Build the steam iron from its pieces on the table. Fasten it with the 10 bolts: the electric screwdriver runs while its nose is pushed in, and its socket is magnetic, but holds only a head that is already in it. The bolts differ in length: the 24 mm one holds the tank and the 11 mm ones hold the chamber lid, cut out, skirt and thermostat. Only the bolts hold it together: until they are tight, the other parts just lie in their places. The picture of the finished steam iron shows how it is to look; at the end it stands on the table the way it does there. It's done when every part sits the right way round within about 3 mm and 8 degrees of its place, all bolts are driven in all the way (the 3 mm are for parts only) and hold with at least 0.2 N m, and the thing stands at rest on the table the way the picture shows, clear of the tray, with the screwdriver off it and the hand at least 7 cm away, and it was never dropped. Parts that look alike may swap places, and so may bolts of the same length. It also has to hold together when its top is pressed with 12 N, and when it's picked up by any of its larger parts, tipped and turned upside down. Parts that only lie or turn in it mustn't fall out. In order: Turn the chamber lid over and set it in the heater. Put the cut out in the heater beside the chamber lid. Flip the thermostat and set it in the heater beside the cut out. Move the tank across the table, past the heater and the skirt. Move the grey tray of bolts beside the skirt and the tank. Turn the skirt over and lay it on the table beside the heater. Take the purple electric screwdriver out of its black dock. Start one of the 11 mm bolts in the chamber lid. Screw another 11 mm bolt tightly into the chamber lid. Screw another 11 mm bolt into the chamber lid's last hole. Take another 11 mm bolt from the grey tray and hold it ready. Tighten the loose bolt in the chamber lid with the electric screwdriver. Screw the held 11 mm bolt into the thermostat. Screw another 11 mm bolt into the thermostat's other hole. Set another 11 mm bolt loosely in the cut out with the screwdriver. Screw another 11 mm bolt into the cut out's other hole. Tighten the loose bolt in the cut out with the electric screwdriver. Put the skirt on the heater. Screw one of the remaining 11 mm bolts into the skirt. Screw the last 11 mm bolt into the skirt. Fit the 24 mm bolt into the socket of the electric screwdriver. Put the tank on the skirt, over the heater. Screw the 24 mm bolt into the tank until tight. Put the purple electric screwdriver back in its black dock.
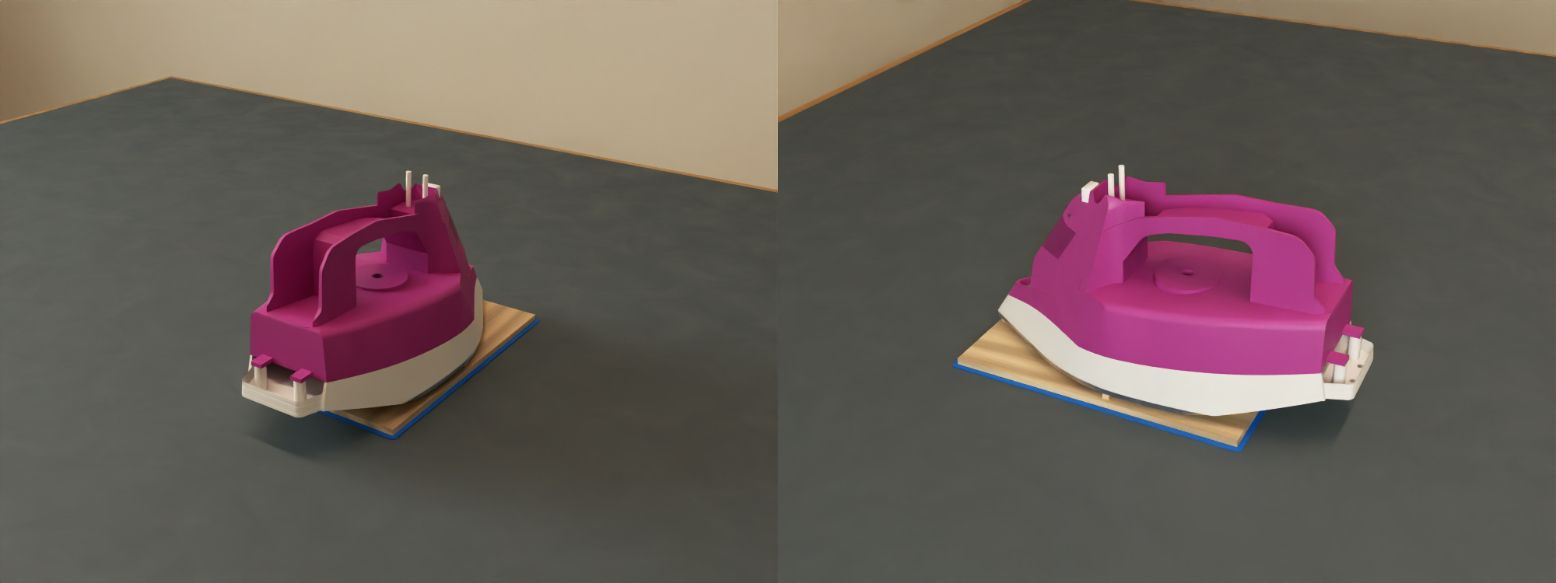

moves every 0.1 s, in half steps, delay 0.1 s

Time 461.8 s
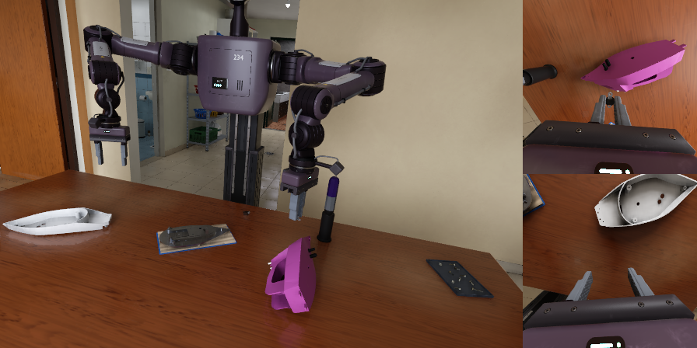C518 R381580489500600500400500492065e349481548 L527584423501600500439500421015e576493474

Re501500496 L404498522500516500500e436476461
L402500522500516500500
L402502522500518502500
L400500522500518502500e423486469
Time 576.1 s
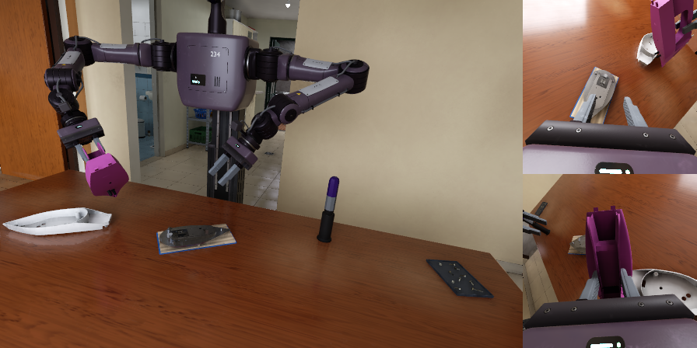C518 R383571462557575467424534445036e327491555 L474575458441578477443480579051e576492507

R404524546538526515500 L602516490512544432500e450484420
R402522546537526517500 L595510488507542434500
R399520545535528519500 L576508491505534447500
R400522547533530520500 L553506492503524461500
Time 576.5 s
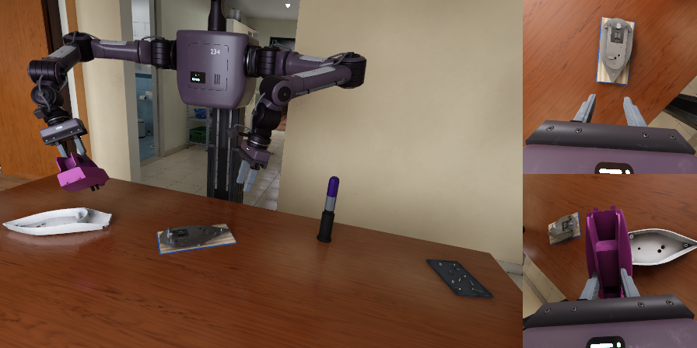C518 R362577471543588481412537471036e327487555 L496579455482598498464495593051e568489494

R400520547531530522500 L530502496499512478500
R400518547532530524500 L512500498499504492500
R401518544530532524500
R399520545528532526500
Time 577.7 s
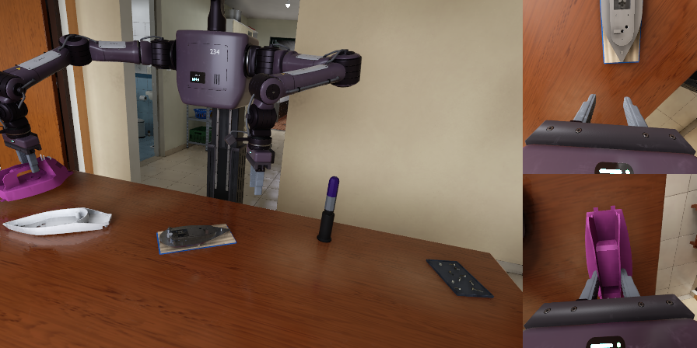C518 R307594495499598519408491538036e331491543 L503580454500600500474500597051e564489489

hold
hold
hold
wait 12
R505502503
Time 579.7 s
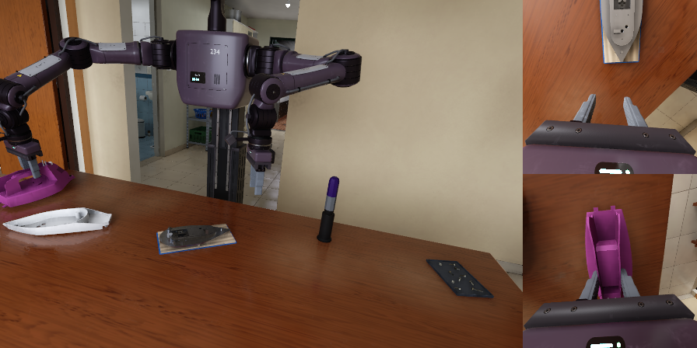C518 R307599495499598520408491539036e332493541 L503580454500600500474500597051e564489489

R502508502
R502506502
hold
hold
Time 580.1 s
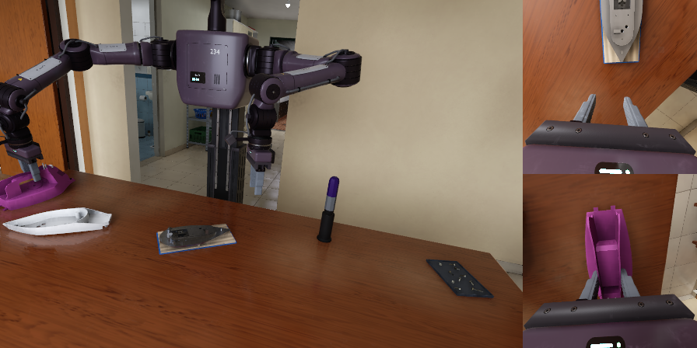C518 R307601495499598520408491539036e332495540 L503580454500600500474500597051e564489489

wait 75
R503498504500500500515
R503498504500500500514
hold
hold
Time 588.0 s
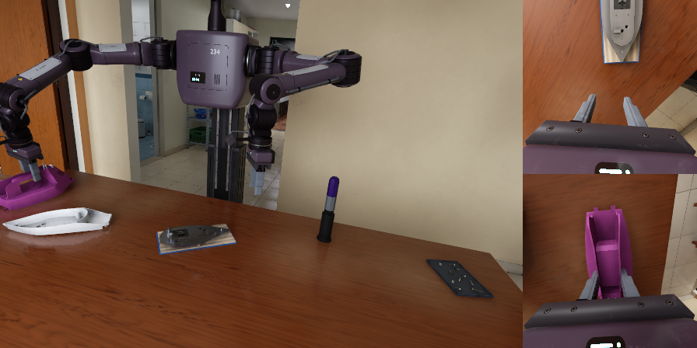C518 R307601495499598520408491539036e332495540 L503580454500600500474500597051e564489489

hold
R500498502
R500494500
R502480498
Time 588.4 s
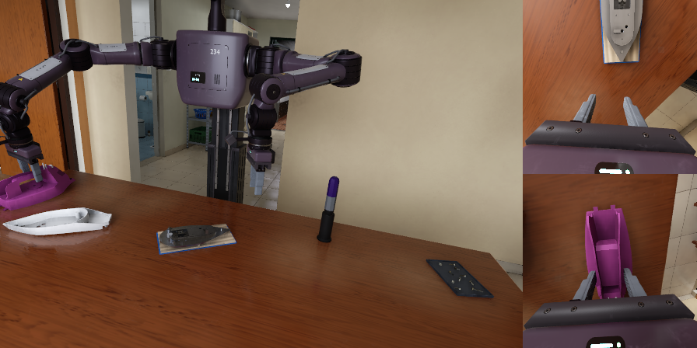C518 R307601495499598520408491539050e332495540 L503580454500600500474500597051e564489489

R502462498
R502446500
R502442502
R502450502
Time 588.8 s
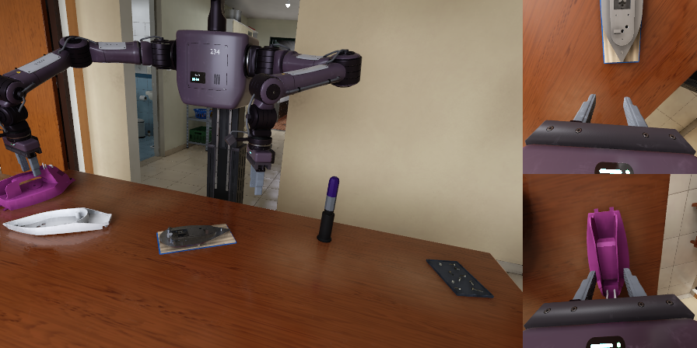C518 R307594494499598520408491539050e331492542 L503580454500600500474500597051e564489489

R507462503e501478496
R521478505 Le495500495
R542490512e495486511 L500500502
R561490520 Le498510498
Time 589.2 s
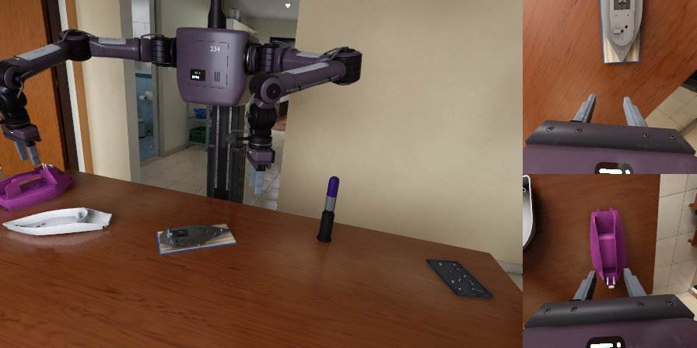C518 R309586494499598520408491539050e330487544 L503580454500600500474500597051e564487488

R575482518e493484521
R584484524e496484517 Le497508496
R586480520500500500500
R576486524
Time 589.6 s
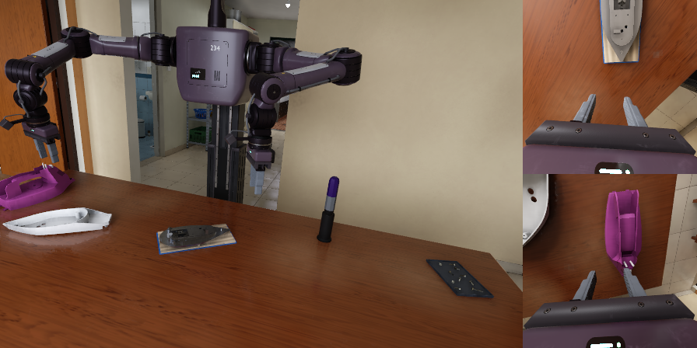C518 R325583498498598520408491539050e328483550 L503580454500600500474500597051e564488488

R561486518
R544492514e501492496
R528494510
R513496504
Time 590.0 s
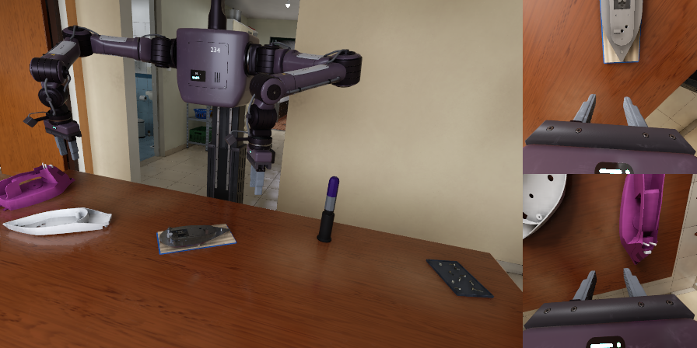C518 R338581502498598520408490539050e327483553 L503580454500600500474500597051e564488489

hold
hold
hold
hold
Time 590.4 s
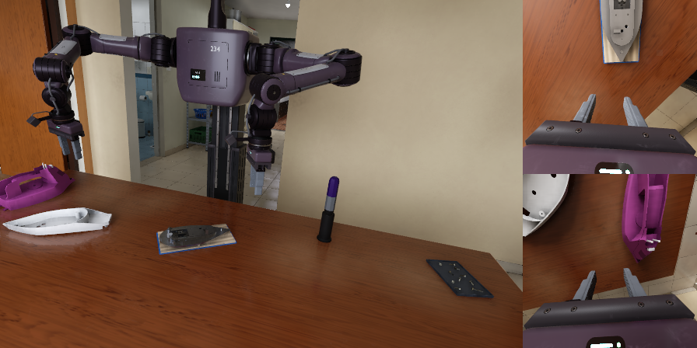C518 R340580502498598521408490539050e327482553 L503580454500600500474500597051e564488488

B500502500
B500509500
B500520500
B500532500
B500543500
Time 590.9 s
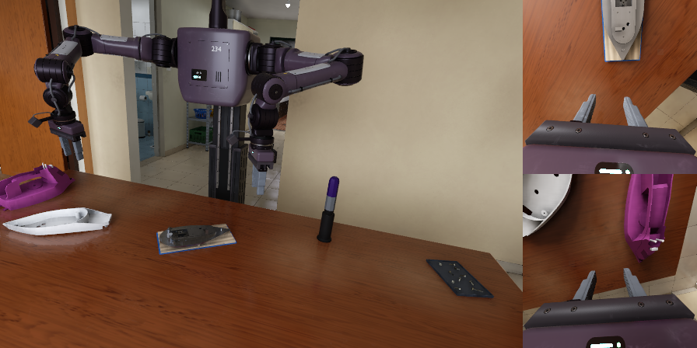C518 R342581501499598520408491539050e331482552 L506580453500600500475500597051e568488487

B500551500
B500556500
B500558500
B500558500
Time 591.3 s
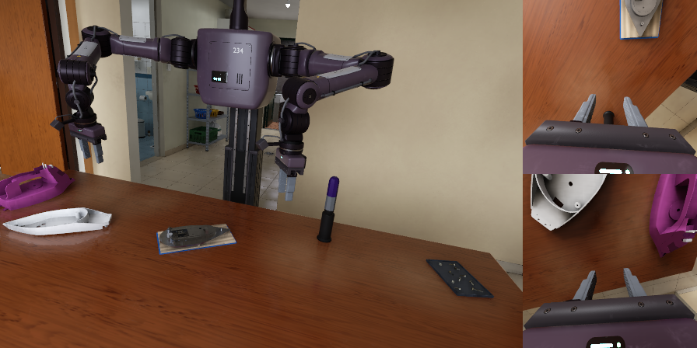C518 R365580495498598520408490539050e352482546 L528580447500600500474500597051e588488482

R499500504 B500555500
B500550500
B500542500
B500532500
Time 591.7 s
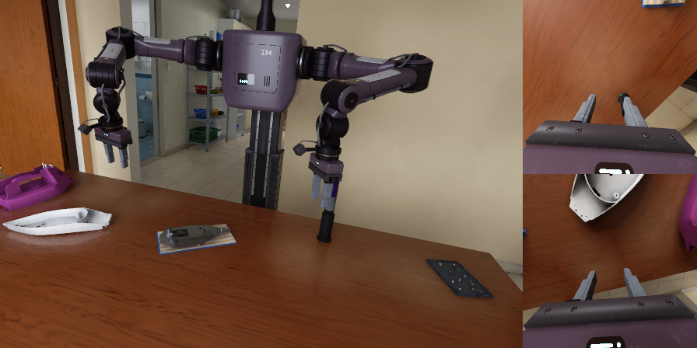C518 R388580488498598521408490539050e375482540 L551580440499600500475500597051e612488475

B500521500
B500509500
hold
hold
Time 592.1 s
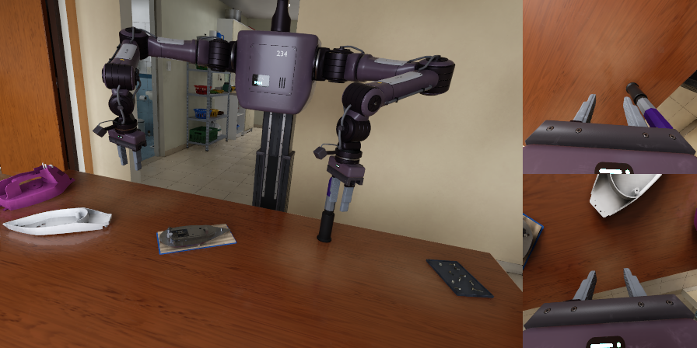C518 R398580486498598521408490539050e385482537 L561580437499600500474500597051e621488472

hold
hold
hold
hold
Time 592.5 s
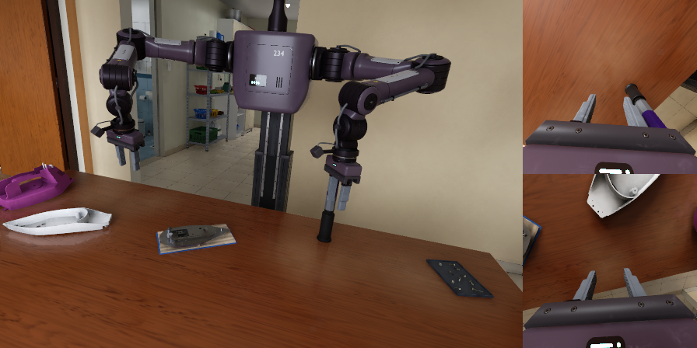C518 R397581486499598520408491539050e384482537 L560580438500600500475500597051e621488472

hold
hold
hold
hold
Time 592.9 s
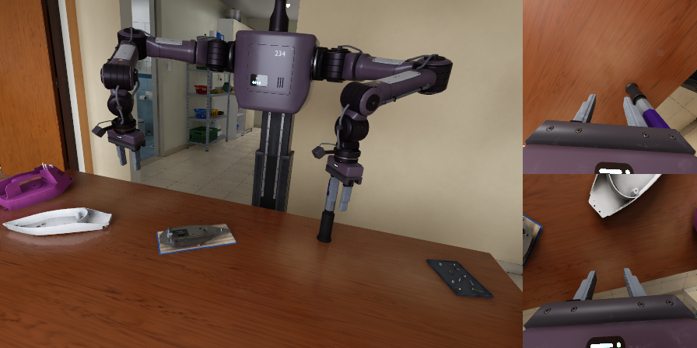C518 R397580486498598521408490539050e385482537 L560580438500600500474500597051e621488472

hold
hold
hold
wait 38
L502486502
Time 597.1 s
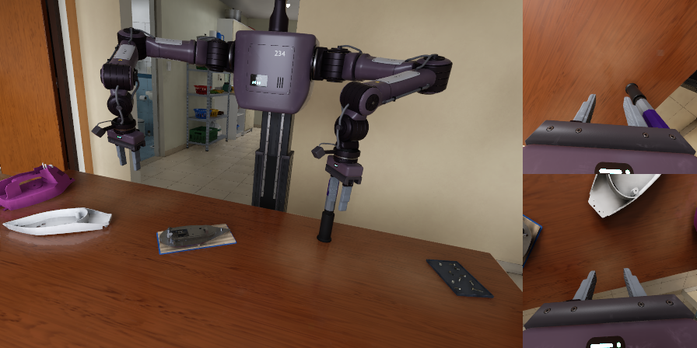C518 R397580486498598521408490539050e385482537 L560580438500600500474500597051e621488472

L504466501500500500510
L524470499500490500500
L557492492500474500522
L581514486500466500500
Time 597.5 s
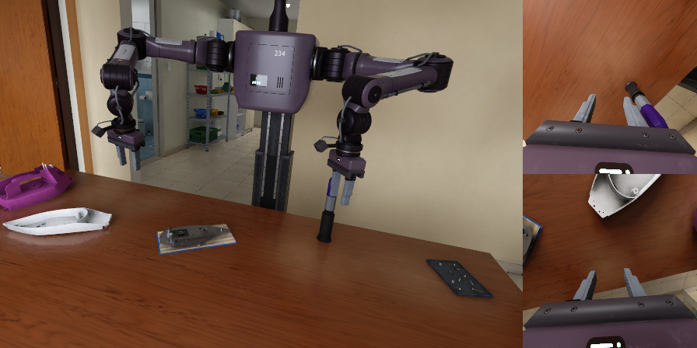C518 R397580486498598521408490539050e385482537 L562576437500600500472500596051e623487474

L591528485500462500517
L593534485500460500500
L593534485500460500500
L589534485500462500500
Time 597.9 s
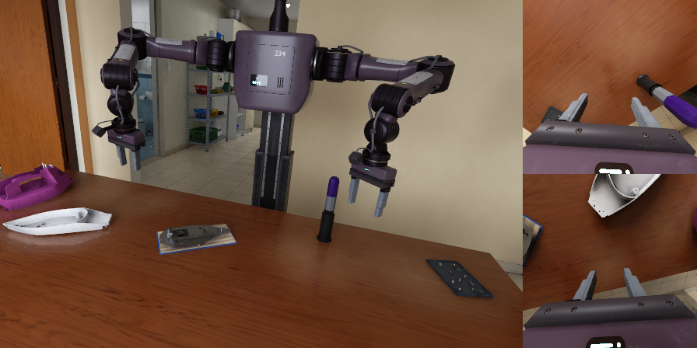C518 R397580486498598520408490539050e385482537 L581581434500600500446499584080e630487483

L589534485498462500525
L591536485498462498500
L589536485500462498515
L589536485500460500500
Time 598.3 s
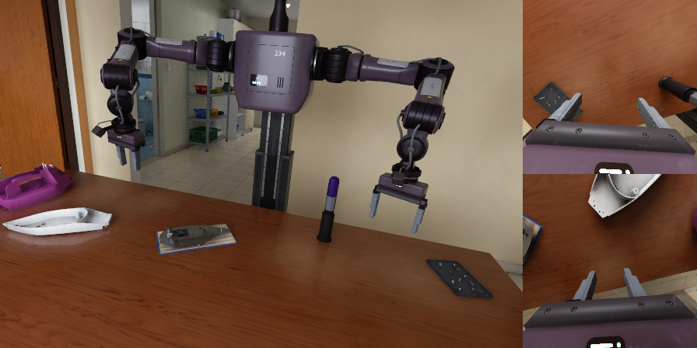C518 R397580486498598520408490539050e385482537 L601589430500600500424500565105e633488489

L591534485500460500500
L591532485498462500500
L589532485498462498500
L589532485500462498500e486508474
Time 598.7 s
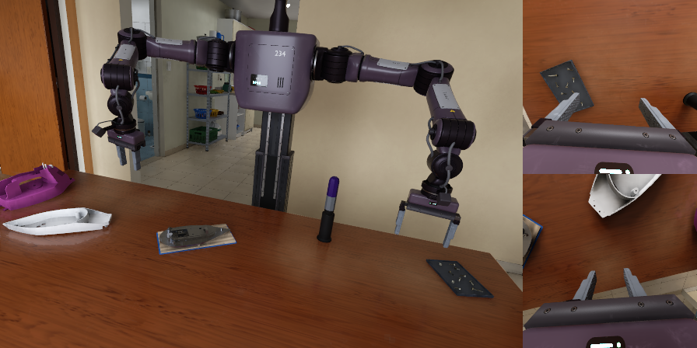C518 R397580486498598521408490539050e385482537 L621597426499600500408499539110e633490489

L589532483500462500500
L584530482498464498500
L575532489500466498500
L551532493500476500500
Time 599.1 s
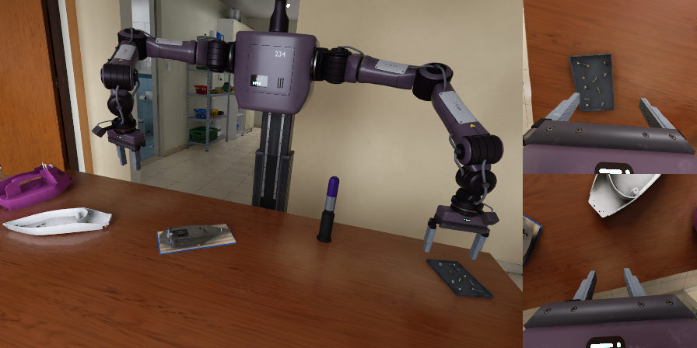C518 R397580486498598521408490539050e385482537 L640605422500600500401499511110e629493484

L524530499498490500500
L506520501498498498500
L498506502
hold
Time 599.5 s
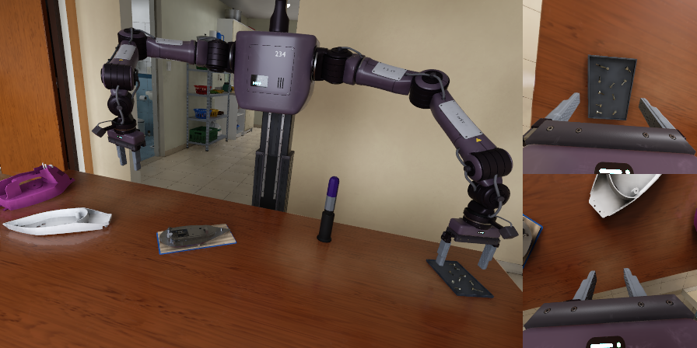C518 R397580486498598521408490539050e385482537 L648611421499600500400499500110e625498479

hold
hold
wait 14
L500502502
L502514500500498500500
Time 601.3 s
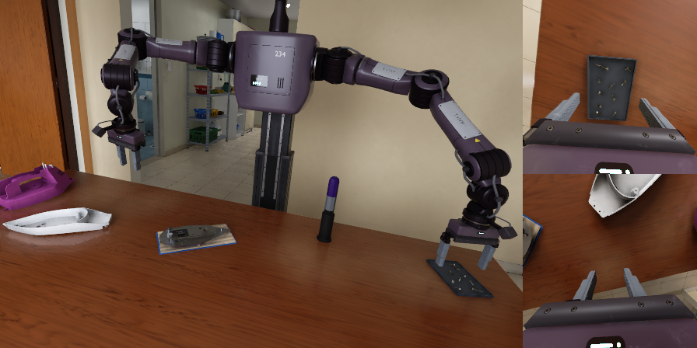C518 R397580486498598521408490539050e385482537 L648611421500600500400500500110e625498479

L502526498
L498530500
L498526502
L500522502500500498500
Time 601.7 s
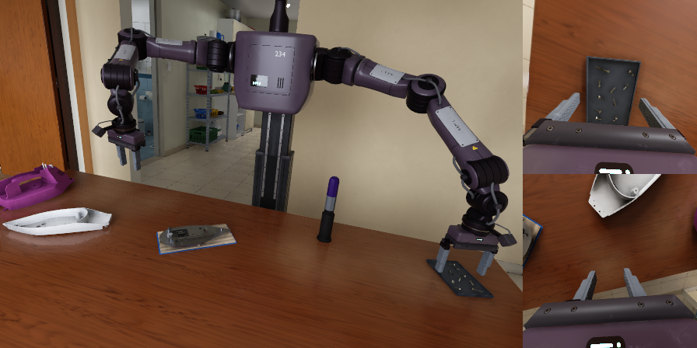C518 R397580486498598521408490539050e385482537 L648617421499600500400499499110e622501476

L499516504
L498506502
L498500502
hold
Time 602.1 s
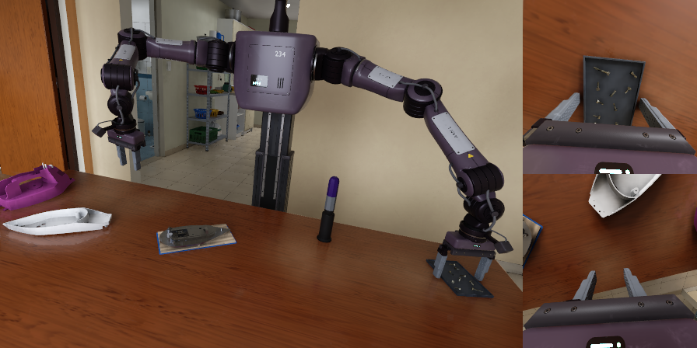C518 R397580486498598521408490539050e385482537 L648620421500600500400500499110e620504475

L498498502500500500460
L498498502500500500460
L499498504500500500460
L501496504
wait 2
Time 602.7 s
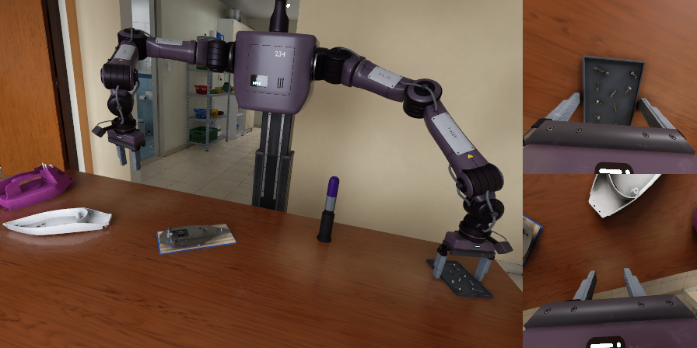C518 R397580486498598521408490539050e385482537 L648621421500600500400500499110e620504475

hold
L500498502500500500490
L500498502500500500490
L500498502500500500490
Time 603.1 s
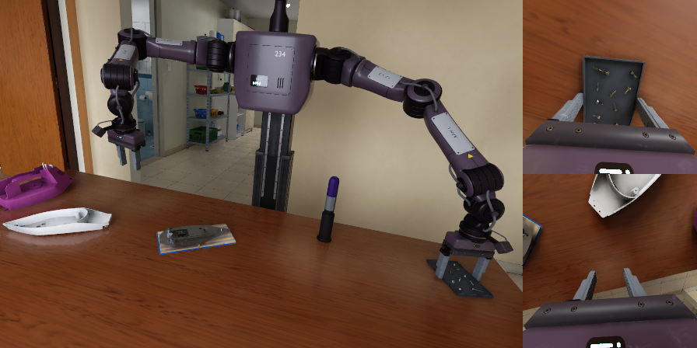C518 R397580486498598521408490539050e385482537 L648620421500600500400500499096e620505475

hold
hold
hold
hold
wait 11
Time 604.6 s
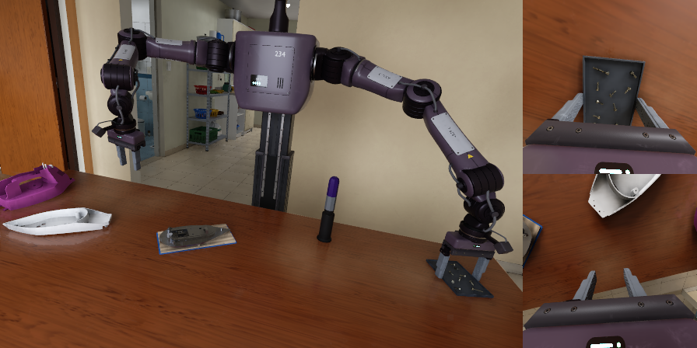C518 R397580486498598521408490539050e385482537 L648621421500600501400500500096e620505475

hold
L500498502
hold
hold
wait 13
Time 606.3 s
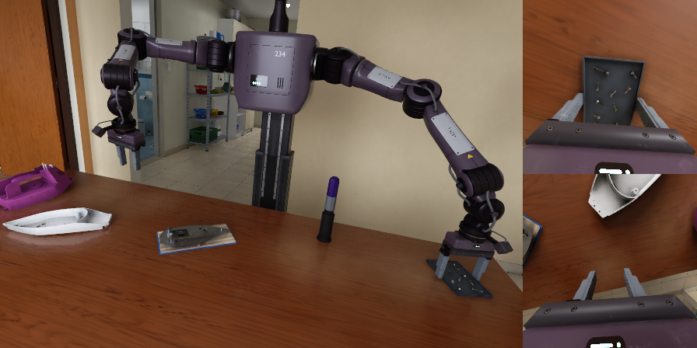C518 R397580486498598521408490539050e385482537 L648621421500600501400500500096e620505475

hold
hold
hold
hold
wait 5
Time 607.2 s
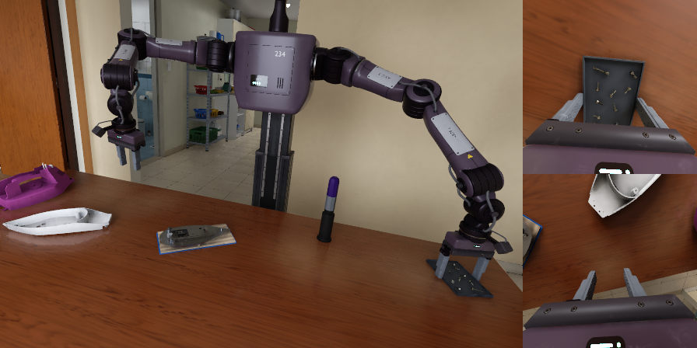C518 R397580486498598521408490539050e385482537 L648621421500600501400500500096e620505475

hold
hold
hold
hold
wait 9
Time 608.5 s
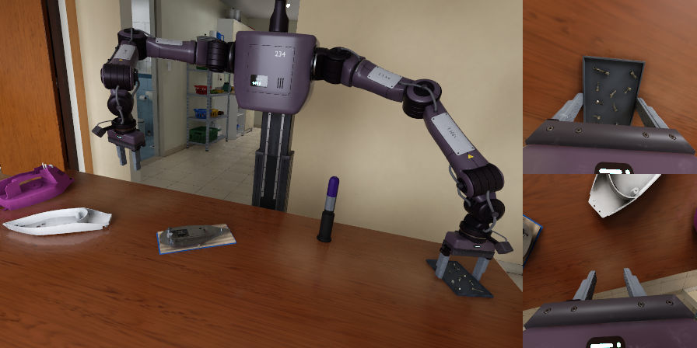C518 R397580486498598521408490539050e385482537 L648621421500600501400500499096e620505475

hold
hold
hold
hold
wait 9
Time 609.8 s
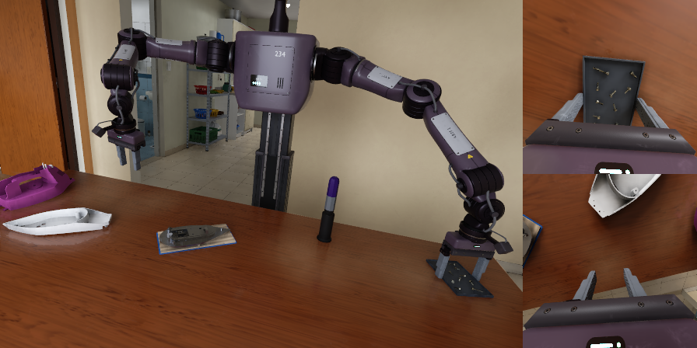C518 R397580486498598521408490539050e385482537 L648621421500600501400500500096e620505475

hold
hold
hold
hold
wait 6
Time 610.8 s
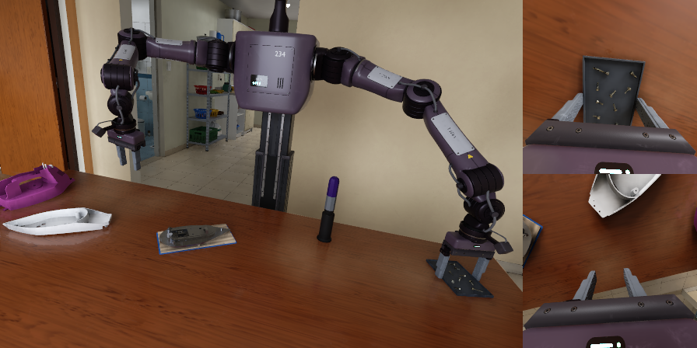C518 R397580486498598521408490539050e385482537 L648621421500600501400500499096e620505475

hold
hold
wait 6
L500488502
L500476502
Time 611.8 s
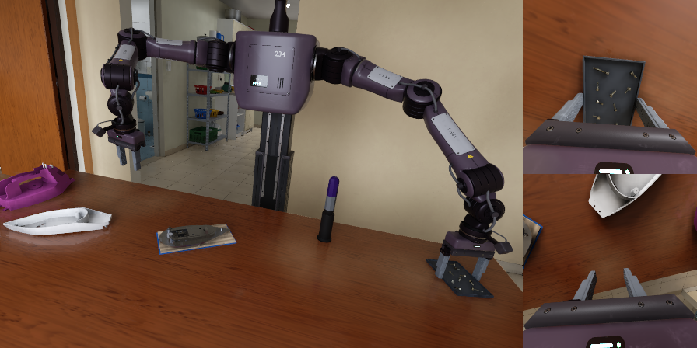C518 R397580486498598521408490539050e385482537 L648621421500600501400500500096e620505475

L498464502
L496456503
L496464503
hold
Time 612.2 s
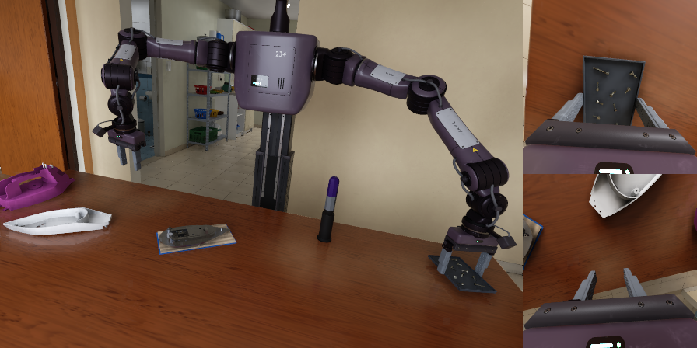C518 R398580486498598521408490539050e385482537 L648616421500600501400500499096e623501477

L496492503
hold
hold
hold
